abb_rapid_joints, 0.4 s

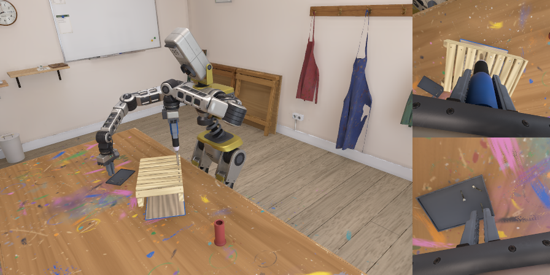R joints 86 21 -110 60 -82 70 102, 560 -163 59, 0 0 -100, 90 44 0, 10. L joints 109 52 -81 114 -69 106 35, 364 203 337, 1 0 -100, 52 85 0, 36. Torso joints 394. Base. Camera 992 1244 868, -55 -72 -42, -77 63 -6
T_ROB_R: MoveAbsJ [86.3,21.2,-109.7,59.6,-82.2,70.2,101.6], vmax, fine, tool0;
T_ROB_R: g_MoveTo 9.7;
T_ROB_L: MoveAbsJ [108.9,52.4,-80.7,114.4,-68.8,106.4,34.5], vmax, fine, tool0;
T_ROB_L: g_MoveTo 36.2;
Set_torso [394.4];
Set_base [0.0,0.0,0.0];

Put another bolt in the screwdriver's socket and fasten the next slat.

T_ROB_R: MoveAbsJ [86.3,21.1,-109.6,59.4,-82.2,70.2,101.6], vmax, fine, tool0;
T_ROB_R: g_MoveTo 9.9;
T_ROB_L: MoveAbsJ [108.4,52.6,-81.0,114.5,-69.2,106.2,34.2], vmax, fine, tool0;
T_ROB_L: g_MoveTo 26.2;
